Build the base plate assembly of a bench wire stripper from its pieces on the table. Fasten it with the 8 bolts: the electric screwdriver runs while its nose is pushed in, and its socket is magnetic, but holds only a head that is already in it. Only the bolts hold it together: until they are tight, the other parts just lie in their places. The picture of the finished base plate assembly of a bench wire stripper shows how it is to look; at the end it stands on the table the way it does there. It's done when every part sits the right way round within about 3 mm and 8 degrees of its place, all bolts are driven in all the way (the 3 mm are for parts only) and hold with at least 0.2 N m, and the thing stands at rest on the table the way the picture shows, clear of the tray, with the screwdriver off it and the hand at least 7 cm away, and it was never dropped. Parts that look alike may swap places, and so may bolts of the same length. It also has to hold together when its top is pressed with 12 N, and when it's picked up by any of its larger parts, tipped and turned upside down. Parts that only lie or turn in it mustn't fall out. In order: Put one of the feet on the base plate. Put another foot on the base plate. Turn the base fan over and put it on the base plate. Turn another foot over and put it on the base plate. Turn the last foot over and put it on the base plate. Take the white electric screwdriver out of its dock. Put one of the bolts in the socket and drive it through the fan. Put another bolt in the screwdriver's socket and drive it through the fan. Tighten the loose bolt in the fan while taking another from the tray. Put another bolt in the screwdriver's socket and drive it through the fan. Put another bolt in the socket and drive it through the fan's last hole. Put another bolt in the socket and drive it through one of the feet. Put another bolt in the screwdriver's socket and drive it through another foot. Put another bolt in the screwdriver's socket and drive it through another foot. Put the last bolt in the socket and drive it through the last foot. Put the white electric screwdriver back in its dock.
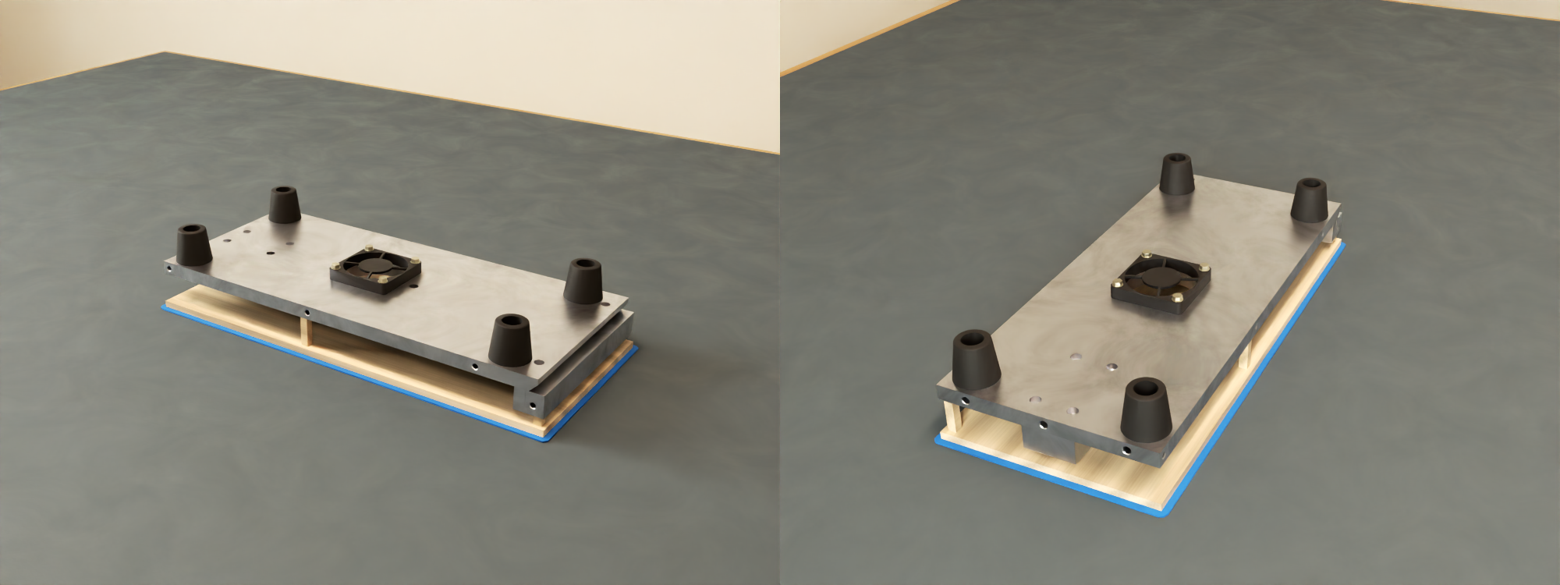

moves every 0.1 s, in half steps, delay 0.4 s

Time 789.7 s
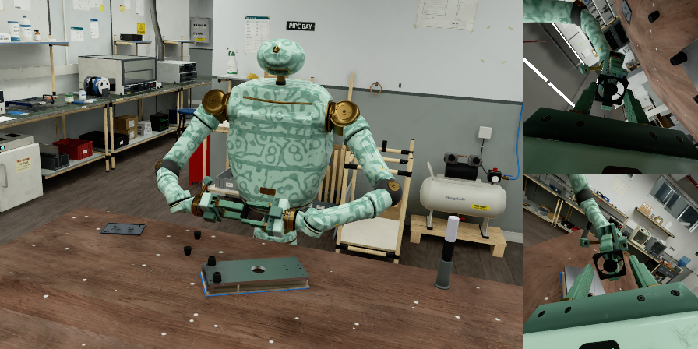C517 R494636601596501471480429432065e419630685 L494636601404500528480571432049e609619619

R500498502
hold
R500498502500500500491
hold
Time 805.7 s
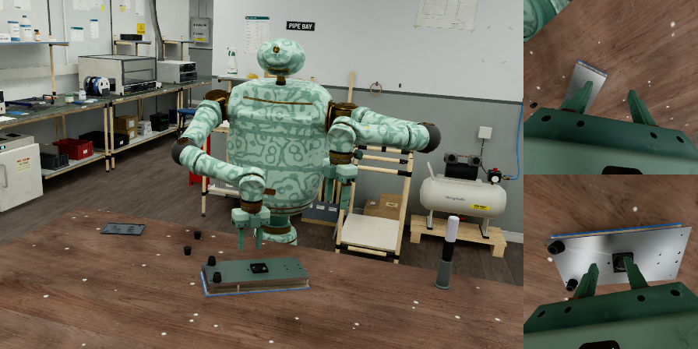C517 R497663596501600498592500539046e442599639 L562621588500600500548500412063e630571613

R417506555502458500500e424508562
R415506556502458500500
R417508555502460501500
R419508555502460501500
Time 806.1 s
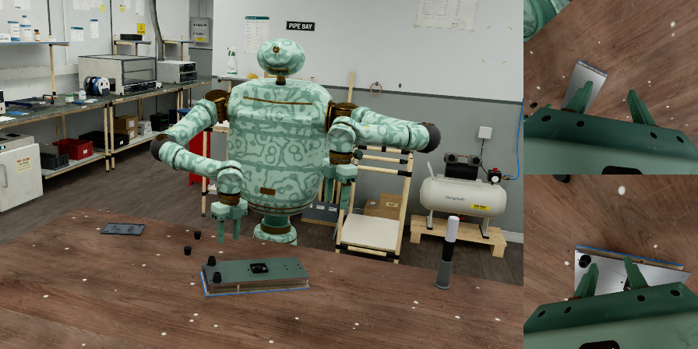C517 R480662607501600498576501565046e423599647 L562621588500600500548500412063e630572613

R423512556502460501500
R432516550500464500500
R444520540500472500500
R459526526500480502500
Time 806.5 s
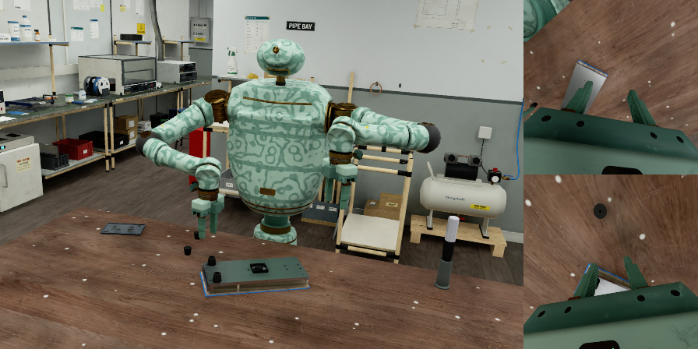C517 R462664619501600499553500585046e407600662 L562621588500600500548500412063e630572613

R475530514500488502500
R489524505
R494516501
hold
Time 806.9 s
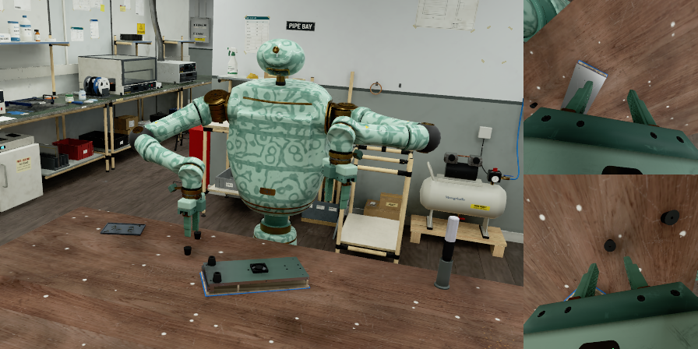C517 R449668628502600499531500595046e397599676 L562621588500600500548500412063e630572613

hold
hold
hold
hold
